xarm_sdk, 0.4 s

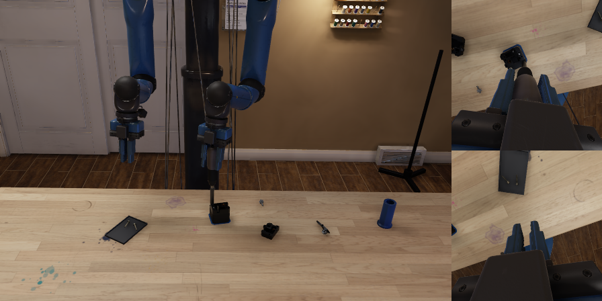R 434 -221 198, 20 -4 -98, -21 -98 0, 14. L 469 48 201, 19 -9 -98, -39 -92 1, 37. Base. Camera 1616 54 877, -88 3 -48, 2 100 3
right.set_servo_cartesian([434.3, -221.1, 197.6, -179.8, -12.0, -11.9])
right.set_gripper_position(124)
left.set_servo_cartesian([469.5, 47.8, 200.7, 179.7, -12.0, -23.0])
left.set_gripper_position(332)
base.move(0.0, 0.0, 0.0)

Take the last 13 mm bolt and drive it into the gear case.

right.set_servo_cartesian([434.0, -221.2, 197.7, -179.8, -11.9, -11.9])
left.set_servo_cartesian([468.5, 48.0, 194.9, 179.7, -12.0, -23.0])
left.set_gripper_position(0)
